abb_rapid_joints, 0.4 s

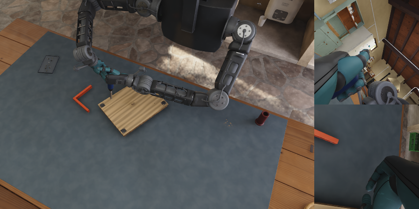R joints 15 84 -29 116 -81 93 -27, 348 -359 106, 6 66 -75, -66 -53 -53, 1, tips 17 35 107, 18 59 108, 6 44 74, -10 40 66. L joints 48 5 -74 91 49 1 85, 405 -305 298, -41 -91 10, -91 39 -17, 0, tips 54 -100 78, 22 -39 75, 5 -39 76, -11 -36 74. Torso joints 305. Base. Camera 1002 276 1172, -49 -24 -84, -44 90 0
T_ROB_R: MoveAbsJ [15.0,83.8,-28.8,116.3,-81.1,92.6,-26.6], vmax, fine, tool0;
T_ROB_R: g_MoveTo 1.4;
T_ROB_R: Set_thumb [17.4,35.2,106.5];
T_ROB_R: Set_index [18.1,59.4,108.3];
T_ROB_R: Set_middle [6.1,43.8,74.1];
T_ROB_R: Set_ring [-9.6,39.9,65.8];
T_ROB_L: MoveAbsJ [48.5,4.8,-74.2,91.4,49.1,0.9,84.9], vmax, fine, tool0;
T_ROB_L: g_MoveTo 0.0;
T_ROB_L: Set_thumb [54.1,-99.7,77.9];
T_ROB_L: Set_index [21.8,-38.8,74.7];
T_ROB_L: Set_middle [4.7,-38.7,75.9];
T_ROB_L: Set_ring [-11.1,-36.3,73.8];
Set_torso [304.7];
Set_base [0.0,0.0,0.0];

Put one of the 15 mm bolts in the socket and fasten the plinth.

T_ROB_R: MoveAbsJ [11.3,102.4,-33.7,123.7,-93.0,80.2,-43.4], vmax, fine, tool0;
T_ROB_R: g_MoveTo 3.3;
T_ROB_R: Set_thumb [17.4,34.1,106.5];
T_ROB_R: Set_index [18.2,58.9,108.3];
T_ROB_R: Set_middle [6.1,43.8,73.8];
T_ROB_R: Set_ring [-9.6,40.1,65.6];
T_ROB_L: MoveAbsJ [66.4,2.4,-92.5,80.2,51.5,11.6,104.5], vmax, fine, tool0;
T_ROB_L: Set_thumb [53.9,-99.8,77.9];
T_ROB_L: Set_index [22.4,-40.5,70.5];
T_ROB_L: Set_middle [4.7,-40.7,70.2];
T_ROB_L: Set_ring [-11.2,-37.4,70.9];
Set_base [0.1,0.0,0.0];
